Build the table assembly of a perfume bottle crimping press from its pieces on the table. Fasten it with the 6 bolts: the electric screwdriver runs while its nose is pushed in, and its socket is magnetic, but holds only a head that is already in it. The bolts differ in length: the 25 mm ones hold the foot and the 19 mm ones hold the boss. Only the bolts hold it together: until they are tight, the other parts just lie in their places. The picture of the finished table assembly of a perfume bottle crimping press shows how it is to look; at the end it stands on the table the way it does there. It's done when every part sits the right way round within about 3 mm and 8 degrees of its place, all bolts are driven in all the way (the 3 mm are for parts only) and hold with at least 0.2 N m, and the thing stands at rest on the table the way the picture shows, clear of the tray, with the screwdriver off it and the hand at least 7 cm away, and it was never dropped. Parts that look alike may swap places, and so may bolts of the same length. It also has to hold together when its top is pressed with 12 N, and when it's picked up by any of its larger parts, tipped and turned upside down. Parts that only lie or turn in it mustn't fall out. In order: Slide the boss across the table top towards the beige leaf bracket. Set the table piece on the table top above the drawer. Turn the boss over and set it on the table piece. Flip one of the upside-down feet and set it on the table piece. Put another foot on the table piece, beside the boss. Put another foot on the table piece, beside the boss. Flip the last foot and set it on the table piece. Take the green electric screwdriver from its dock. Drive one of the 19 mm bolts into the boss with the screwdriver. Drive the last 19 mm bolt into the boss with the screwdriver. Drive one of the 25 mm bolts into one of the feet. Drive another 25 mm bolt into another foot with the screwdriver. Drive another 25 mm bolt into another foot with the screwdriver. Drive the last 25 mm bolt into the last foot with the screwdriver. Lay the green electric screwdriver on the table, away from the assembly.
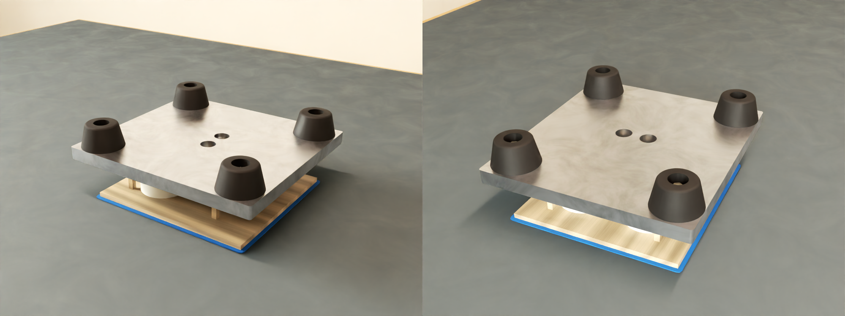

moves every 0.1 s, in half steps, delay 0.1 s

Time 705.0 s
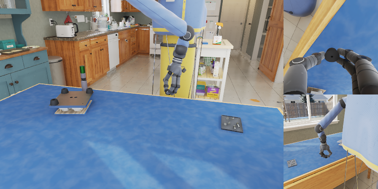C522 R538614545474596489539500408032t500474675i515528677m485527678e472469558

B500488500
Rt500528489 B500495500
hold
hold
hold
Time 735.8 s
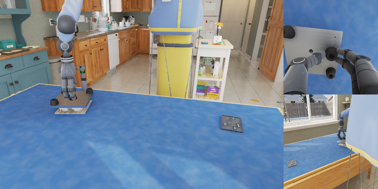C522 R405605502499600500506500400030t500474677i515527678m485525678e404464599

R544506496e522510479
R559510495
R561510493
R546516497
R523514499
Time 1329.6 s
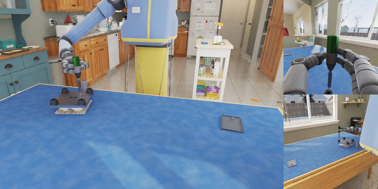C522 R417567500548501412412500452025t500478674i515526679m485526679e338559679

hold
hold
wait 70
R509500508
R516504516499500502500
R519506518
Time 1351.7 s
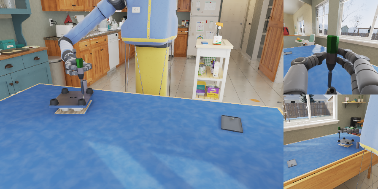C522 R419570503548501412412499452025t500478674i515526679m485526679e339559681

R495496494
R497496493
R497498493
R498500496
R498504499
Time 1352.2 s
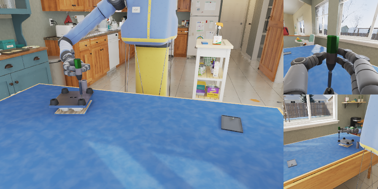C522 R418570501548500412412499452025t500478674i515526679m485526678e339559680

R501506503
R501508503
R502504501
hold
R503496502
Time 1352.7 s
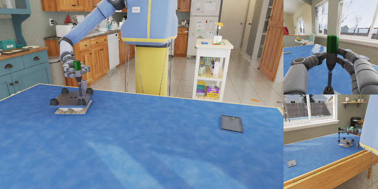C522 R417573501548500412412499452025t500478674i515526679m485526678e340560680

R503496502
hold
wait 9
R502498501
R502500501
R502502501
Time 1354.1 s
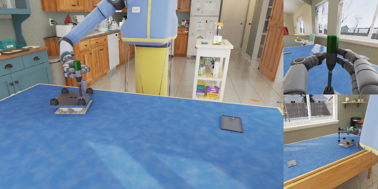C522 R417573501548500412412499452025t500478674i515526679m485526678e340560680

R503502502
R503502502
R502500501
R502500501
R502502501
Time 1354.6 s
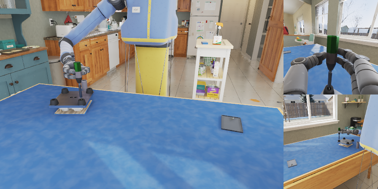C522 R417574501548500412412499452025t500478674i515526679m485526678e340561680

R502506501
R502506501
hold
hold
hold
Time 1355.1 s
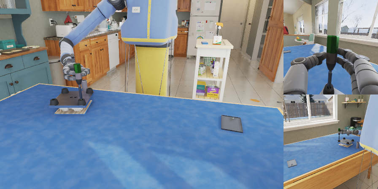C522 R417576501548500412412499452025t500478674i515526679m485526678e341562680

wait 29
Rt500528487
hold
hold
hold
hold
hold
hold
hold
hold
hold
hold
hold
hold
hold
hold
hold
hold
hold
hold
hold
hold
hold
R504496501
R506496502
R508496503
R508496503
R508496503
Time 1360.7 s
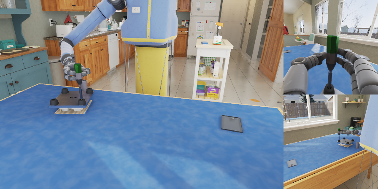C522 R418576501548500412412499452025t500478674i515526679m485526678e341562680

hold
hold
hold
hold
hold
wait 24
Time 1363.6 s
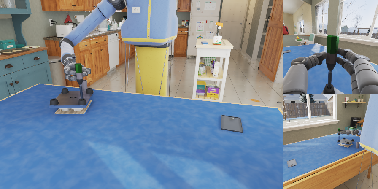C522 R418576501548500412412499452025t500478674i515526679m485526678e341562680

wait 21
R502500501
R502504501
R502506501
R502506501
R502504501
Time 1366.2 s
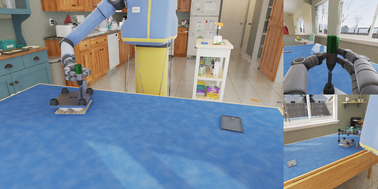C522 R418578501548500412412499452025t500478674i515526679m485526678e341563680

R503502502
R503500502
R503500502
R503502499
R502496501
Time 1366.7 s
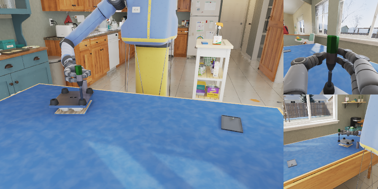C522 R418579501548500412412499452025t500478674i515526679m485526678e342563680

hold
hold
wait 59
R503498499
R503500499
R503502502
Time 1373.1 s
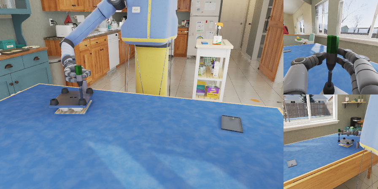C522 R418579501548500412412499452025t500478674i515526679m485526678e342563680

R505504503
R503504502
R502504501
R502504501
hold
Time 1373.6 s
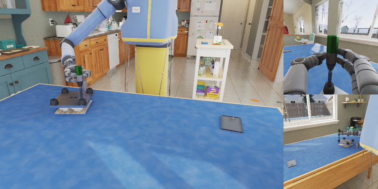C522 R418579501548500412412499452025t500478674i515526679m485526678e342564680

R503504502
hold
hold
R502504501
hold
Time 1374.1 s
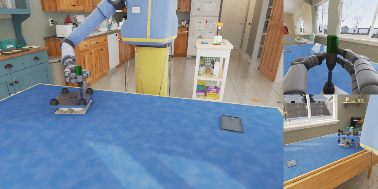C522 R418579501548500412412499452025t500478674i515526679m485526678e342564680

hold
R504504501
hold
R502504501
hold
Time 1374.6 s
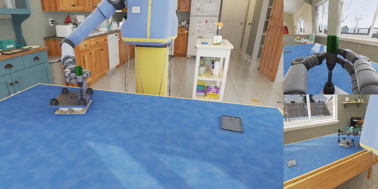C522 R418580501548500412412499452025t500478674i515526679m485526678e342564680

hold
hold
hold
R503502502
hold
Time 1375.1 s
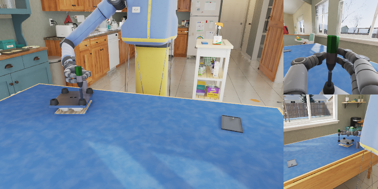C522 R418580501548500412412499452025t500478674i515526679m485526678e342564680

hold
hold
hold
R503504502
hold
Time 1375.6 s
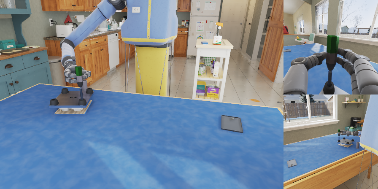C522 R418580501548500412412499452025t500478674i515526679m485526678e342564680

hold
hold
R503504502
hold
hold
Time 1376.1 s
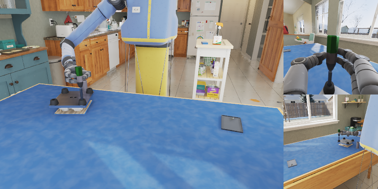C522 R418580501548500412412499452025t500478674i515526679m485526678e342564680

R501504503
hold
hold
R503504502
hold
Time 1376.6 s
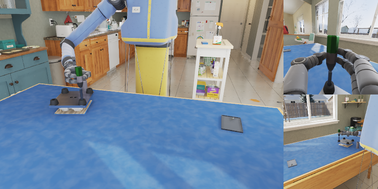C522 R418580501548500412412499452025t500478674i515526679m485526678e342564680

hold
R503504502
hold
R502504501
R502504501
